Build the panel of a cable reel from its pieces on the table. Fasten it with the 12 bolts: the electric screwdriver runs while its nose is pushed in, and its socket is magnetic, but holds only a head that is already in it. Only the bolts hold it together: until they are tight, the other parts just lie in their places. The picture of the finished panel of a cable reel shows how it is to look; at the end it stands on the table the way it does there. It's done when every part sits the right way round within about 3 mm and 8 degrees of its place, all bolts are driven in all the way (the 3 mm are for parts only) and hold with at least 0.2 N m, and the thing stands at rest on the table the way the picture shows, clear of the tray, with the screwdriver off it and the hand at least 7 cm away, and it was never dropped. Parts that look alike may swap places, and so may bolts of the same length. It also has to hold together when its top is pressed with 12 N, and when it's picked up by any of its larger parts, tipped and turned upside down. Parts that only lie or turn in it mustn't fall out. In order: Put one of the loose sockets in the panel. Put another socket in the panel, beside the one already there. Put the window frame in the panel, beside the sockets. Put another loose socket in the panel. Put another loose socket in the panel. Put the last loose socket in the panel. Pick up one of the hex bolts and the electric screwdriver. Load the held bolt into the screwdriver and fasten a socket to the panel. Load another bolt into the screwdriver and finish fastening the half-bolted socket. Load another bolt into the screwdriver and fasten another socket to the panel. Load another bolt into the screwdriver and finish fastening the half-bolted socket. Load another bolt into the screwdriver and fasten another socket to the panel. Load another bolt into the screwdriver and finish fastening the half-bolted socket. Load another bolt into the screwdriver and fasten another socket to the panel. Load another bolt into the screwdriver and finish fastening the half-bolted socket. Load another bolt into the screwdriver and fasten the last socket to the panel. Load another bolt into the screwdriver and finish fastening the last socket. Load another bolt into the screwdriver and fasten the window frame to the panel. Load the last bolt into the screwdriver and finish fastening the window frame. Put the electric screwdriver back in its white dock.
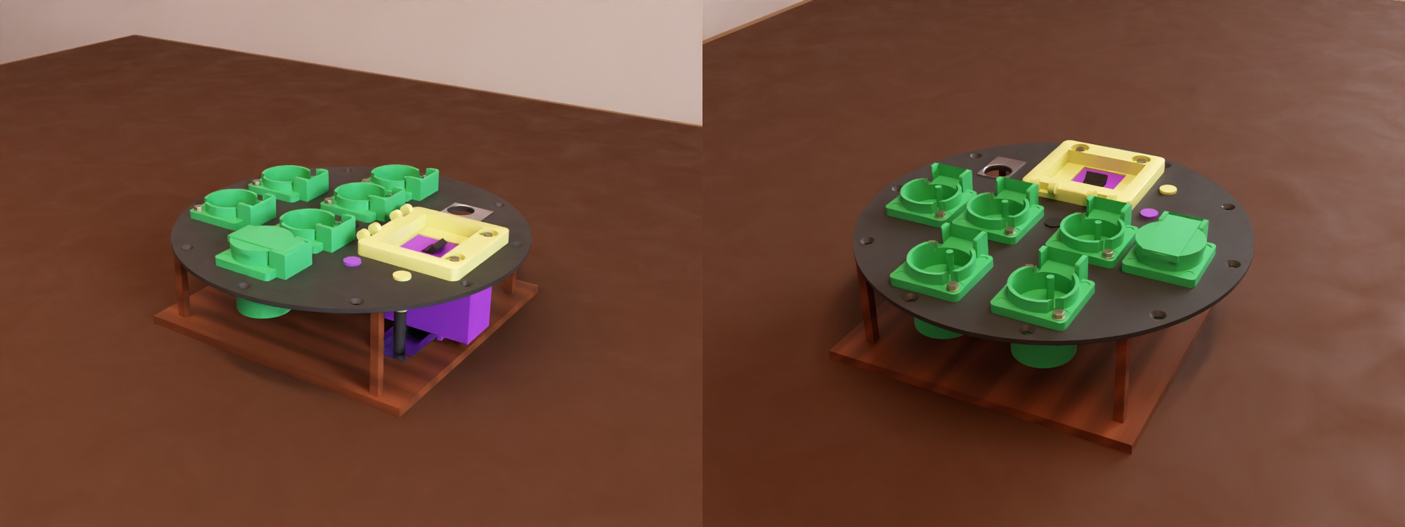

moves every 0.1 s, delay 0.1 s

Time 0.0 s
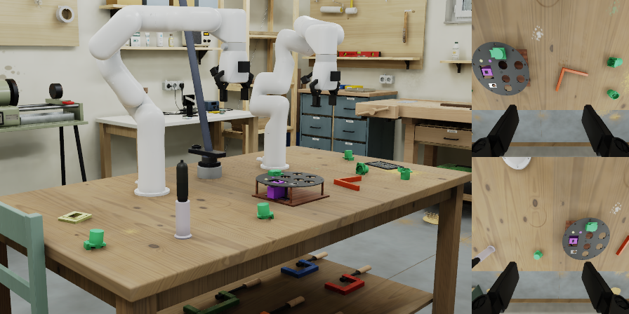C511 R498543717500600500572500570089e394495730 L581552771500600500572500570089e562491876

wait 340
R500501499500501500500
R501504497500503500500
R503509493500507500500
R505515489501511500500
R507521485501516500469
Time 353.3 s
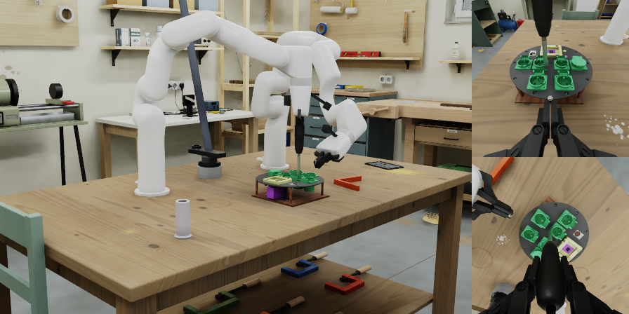C511 R555572734500600499484499401031e450491747 L575604758436544437430500571002e563493837

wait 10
R500504500
R500502500
R499500500
R499499500500499499500
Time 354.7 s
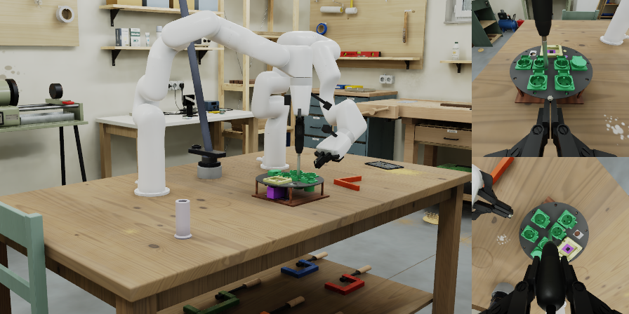C511 R555571734500600499484499401031e450491747 L575604758436544437430500571002e563493837

R499499500500497500500
R500499500500497500500
R500497500500498500500
R500495500
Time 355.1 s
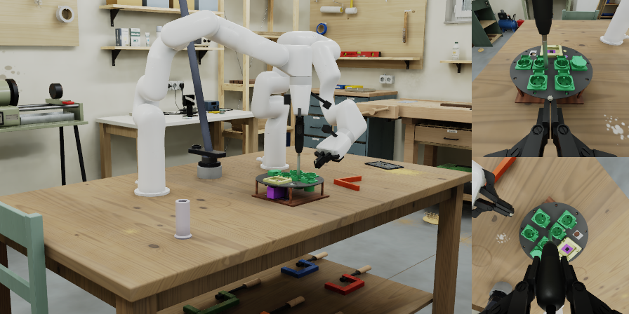C511 R555571734500600499487499401031e450491746 L575604758436544437430500571002e563493837

R500492500500499500500
R500490500
R498491500
R497494501
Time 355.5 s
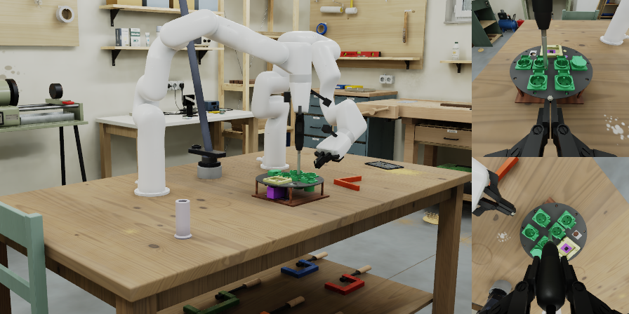C511 R555568733501600499489499401031e449491746 L575604758436544437430500571002e563493837

R497494501
R496497502
R498498501
hold
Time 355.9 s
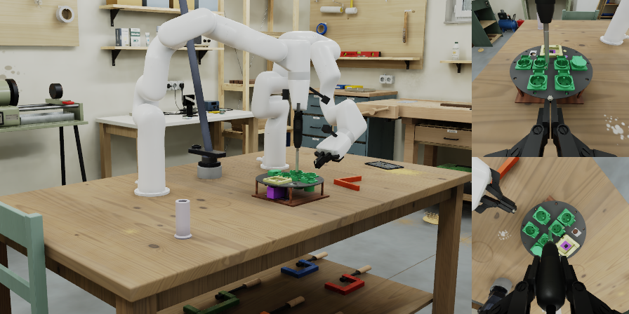C511 R553566734501600499489499401031e447490746 L575604758436544437430500571002e563493837

hold
hold
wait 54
R500497500
R501495501500501500500
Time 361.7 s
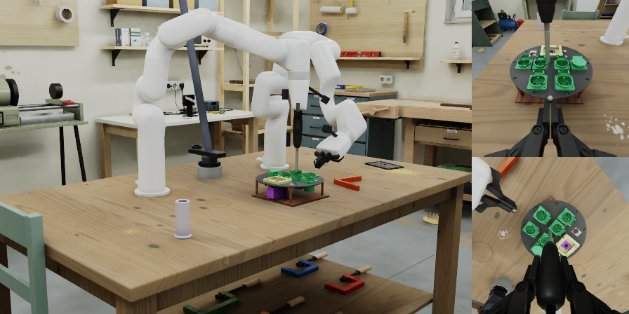C511 R553566734501600499489499401031e447490746 L575604758436544437430500571002e563493837

R503492504500503500500
R506491507500504501500
R509490511500507500500e508503508
R510491513500509500500
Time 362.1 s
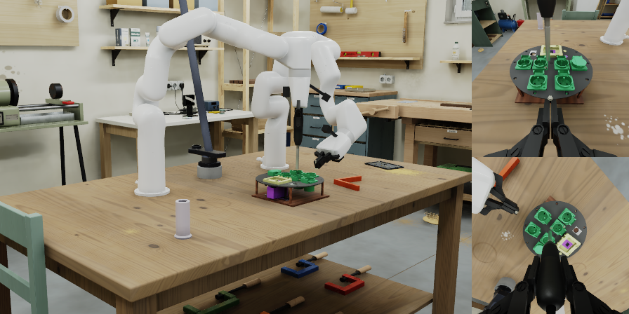C511 R555564735500600499485499401031e449491746 L575604758436544437430500571002e563493837

R512493514499510500500
R512494515500511500500
R512494517500511500500
R513493515500511500500
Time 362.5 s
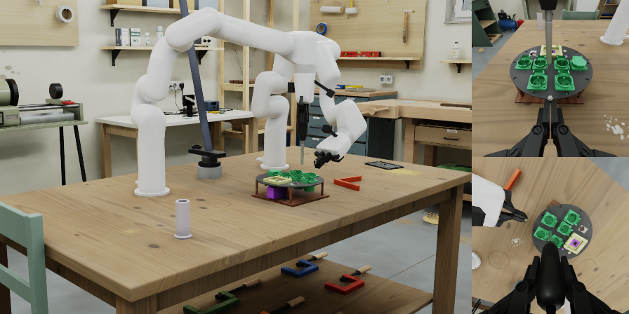C511 R559561742500600499470499404031e453493750 L575604758436544437430500571002e563493837

R513494517500511500500
R512494516500511500500
R513493517500511500500
R513493517500511500500
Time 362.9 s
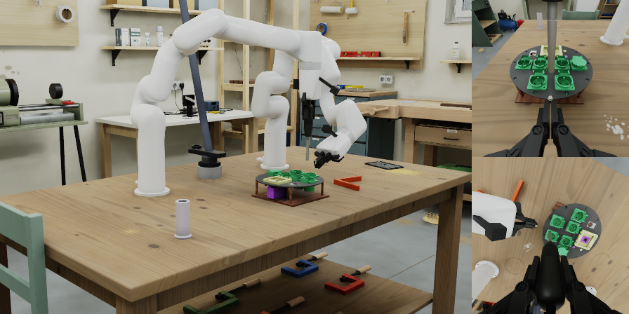C511 R565558748500600499455499411031e458495753 L575604758436544437430500571002e563493837

R512494516500510500500
R510494514500509500500
R507496509500507500500
R505498505500505499500
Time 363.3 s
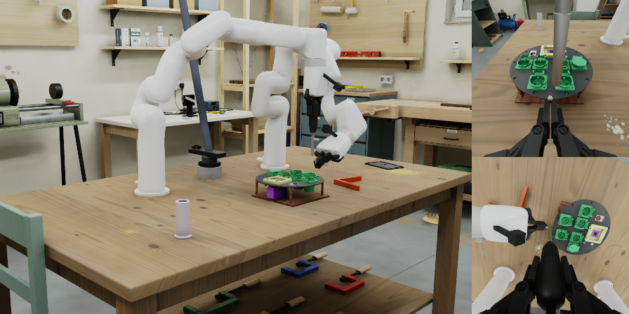C511 R570556755499600499442498419031e464499756 L575604758436544437430500571002e563493837

R503498502
hold
hold
hold
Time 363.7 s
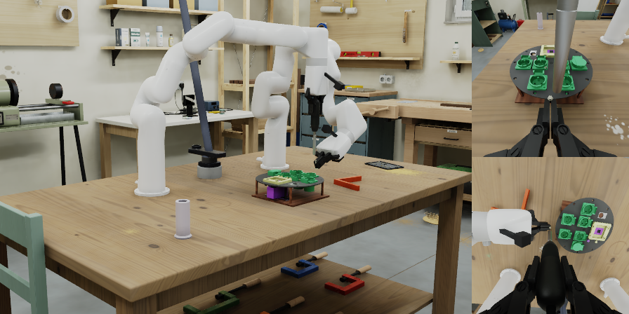C511 R571555757500600499438499421031e465500756 L575604758436544437430500571002e563493837

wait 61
R501501500
R502504498
R503508497
R503509496
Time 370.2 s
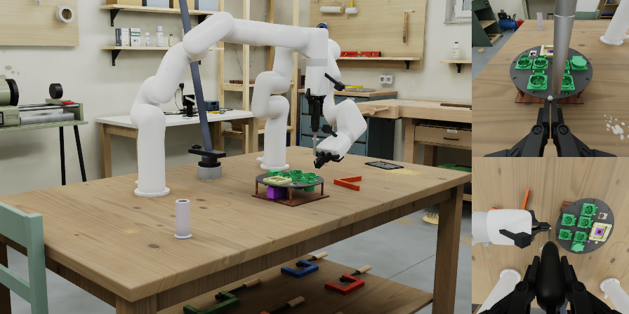C511 R572556757500600499438499421031e465500756 L575604758436544437430500571002e563493837

R502509497
R501506498
R501503499500499500500
R500501499500497500500 L500499500
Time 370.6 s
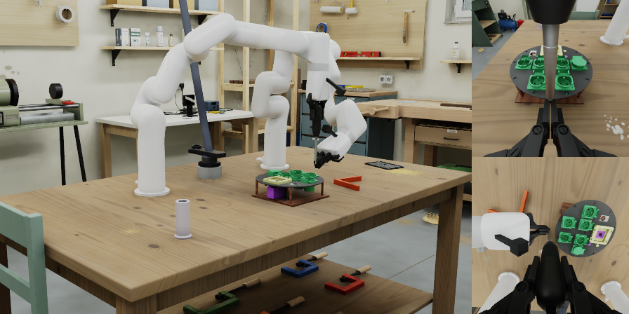C511 R573560755500600499438499421031e466501756 L575604758436544437430500571002e563493837

R500502499500497500500
R500501500500498500500
R500501501500501501500
R500501501499505501500
